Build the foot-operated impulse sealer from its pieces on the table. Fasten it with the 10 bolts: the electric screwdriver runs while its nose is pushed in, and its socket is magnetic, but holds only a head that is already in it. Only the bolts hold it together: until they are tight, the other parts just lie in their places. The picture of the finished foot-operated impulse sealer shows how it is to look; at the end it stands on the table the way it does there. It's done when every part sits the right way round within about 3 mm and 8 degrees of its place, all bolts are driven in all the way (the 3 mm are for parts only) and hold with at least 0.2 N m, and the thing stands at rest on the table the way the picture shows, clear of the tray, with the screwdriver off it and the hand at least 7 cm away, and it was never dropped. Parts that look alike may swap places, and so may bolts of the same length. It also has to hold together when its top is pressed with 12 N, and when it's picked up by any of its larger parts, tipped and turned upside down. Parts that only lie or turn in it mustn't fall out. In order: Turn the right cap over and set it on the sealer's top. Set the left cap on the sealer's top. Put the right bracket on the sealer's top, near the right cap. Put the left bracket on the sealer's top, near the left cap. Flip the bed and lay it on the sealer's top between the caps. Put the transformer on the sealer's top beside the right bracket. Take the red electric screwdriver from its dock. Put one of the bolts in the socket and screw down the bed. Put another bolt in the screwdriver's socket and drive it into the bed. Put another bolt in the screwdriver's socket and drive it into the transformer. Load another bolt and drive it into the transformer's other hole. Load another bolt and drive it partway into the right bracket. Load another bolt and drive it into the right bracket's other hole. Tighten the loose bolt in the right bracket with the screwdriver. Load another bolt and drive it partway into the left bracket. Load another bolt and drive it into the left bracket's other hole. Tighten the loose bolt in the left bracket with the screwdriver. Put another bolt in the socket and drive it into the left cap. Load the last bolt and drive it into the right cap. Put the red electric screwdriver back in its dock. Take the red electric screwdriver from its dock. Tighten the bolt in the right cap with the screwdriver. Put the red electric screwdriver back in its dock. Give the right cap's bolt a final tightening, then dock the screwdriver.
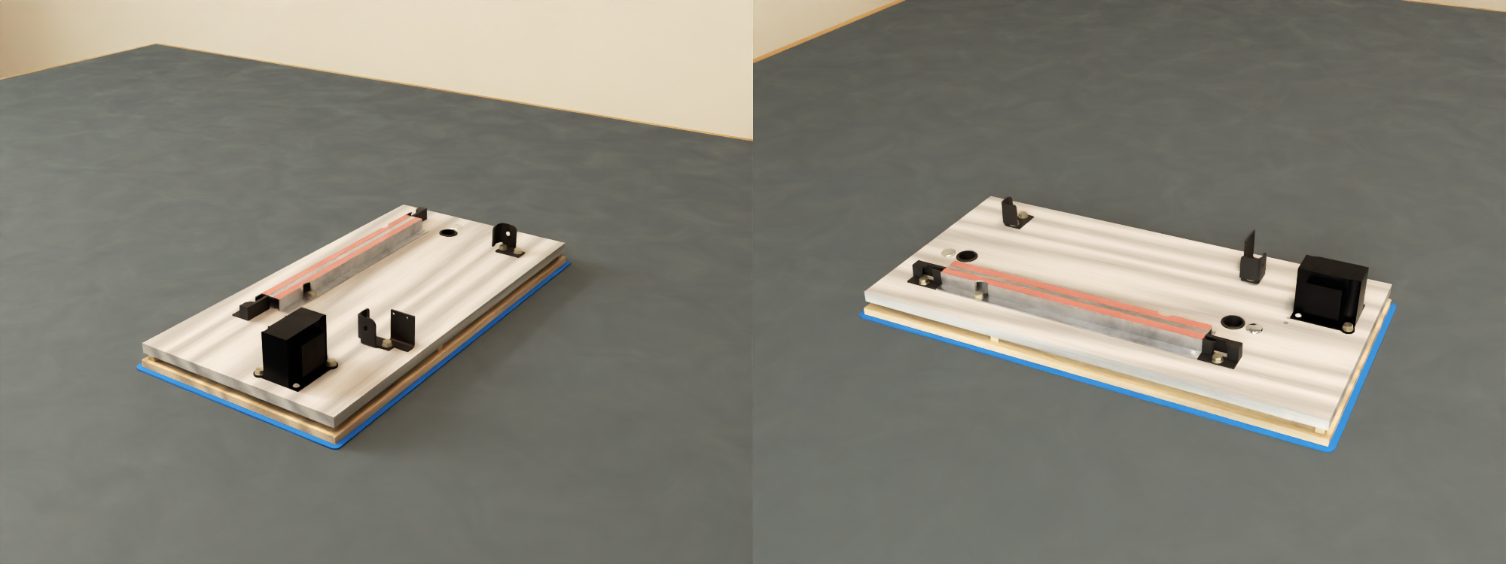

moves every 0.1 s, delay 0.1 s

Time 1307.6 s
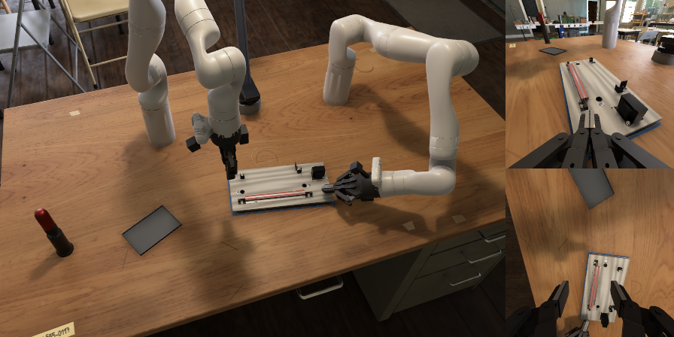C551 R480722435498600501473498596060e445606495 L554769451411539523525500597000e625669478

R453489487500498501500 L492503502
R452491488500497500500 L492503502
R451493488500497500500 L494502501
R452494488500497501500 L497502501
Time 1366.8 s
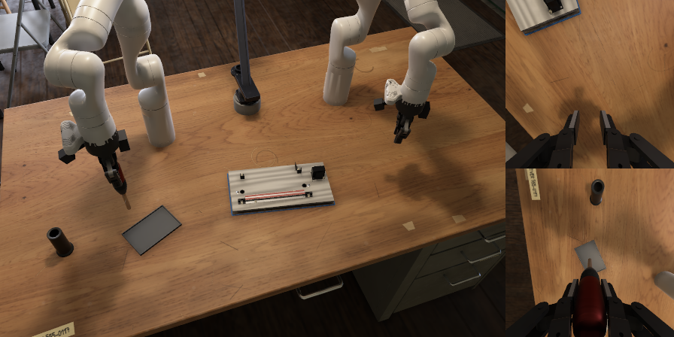C551 R412710418497600501464498593033e429604491 L611740479499600502522498597030e588606533

R451500487499497501500
R451500487499496500500
R451500487500496500500
R452502488500496500500
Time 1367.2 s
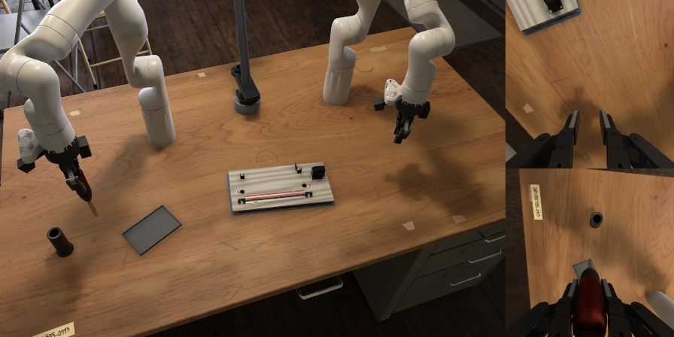C551 R391710412496600500459498591033e425606482 L611740479499600502522498597030e588606533

R455503488499496501500e488511473
R458504489499497501500
R464506491500497500500
R472507494500498500500
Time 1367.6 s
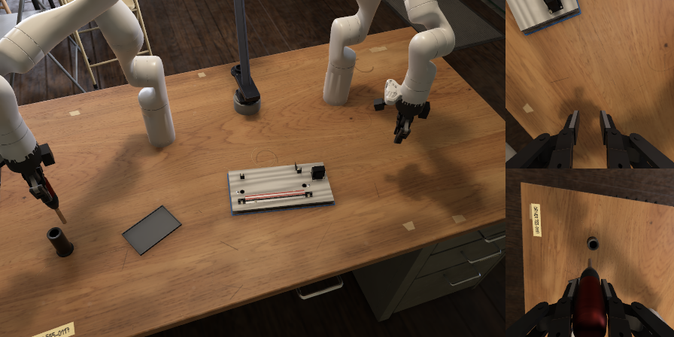C551 R372712408496600500454498589033e419611470 L611740479499600502522498597030e588606533

R480507495
R487505496499499501500
R492504498
R496502499
